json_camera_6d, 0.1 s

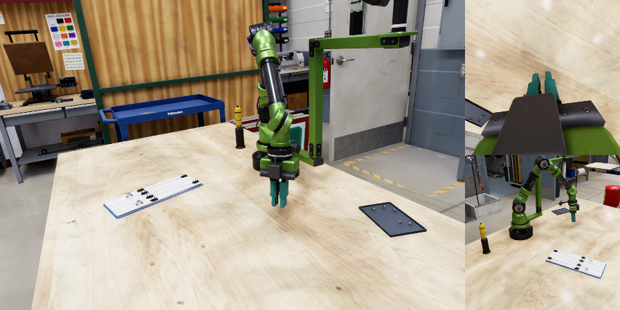R 128 127 871, 2 97 24, -89 -9 45, 13. Camera 473, -8 -94 -33
{"arm": {"position": [0.128, 0.127, 0.871], "rotation": [-0.456, 0.222, -0.862, -0.890, -0.087, 0.448], "gripper": 0.013}}

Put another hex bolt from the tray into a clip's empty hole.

{"arm": {"position": [0.166, 0.125, 0.869], "rotation": [-0.144, 0.231, -0.962, -0.988, 0.025, 0.154], "gripper": 0.013}}
